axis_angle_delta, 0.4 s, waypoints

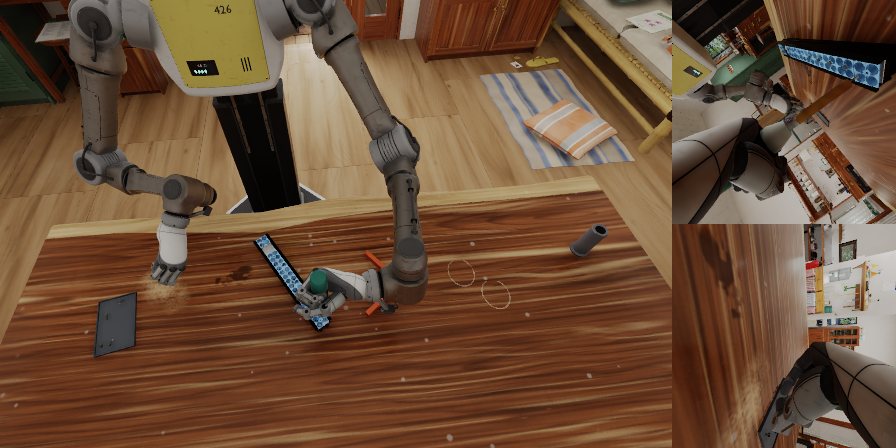R 514 -222 62, 20 -68 -70, 95 30 -2, 0, tips 18 39 122, 19 62 124, 7 47 80, -11 44 71. L 710 135 198, 60 -80 -3, 80 60 3, 0, tips 22 -63 116, 22 -40 73, 6 -39 73, -10 -36 66. Base. Camera 954 203 869, -56 4 -83, 11 99 -2

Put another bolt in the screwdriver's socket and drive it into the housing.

right position: 0.9 -2.6 -0.3; rotation: 0.46 0.10 -0.88 18.2; thumb: 0.0 0.0 0.0; index: 0.0 0.0 0.0; middle: 0.0 0.0 0.0; ring: 0.0 0.0 0.0
left position: -0.1 0.0 -0.5; rotation: 0.84 0.52 0.18 0.5; thumb: 0.1 -0.8 -0.5; index: 0.1 -0.7 -1.3; middle: -0.1 -1.1 -0.9; ring: -0.1 -0.9 -0.8
base: 0.0 0.0 0.0
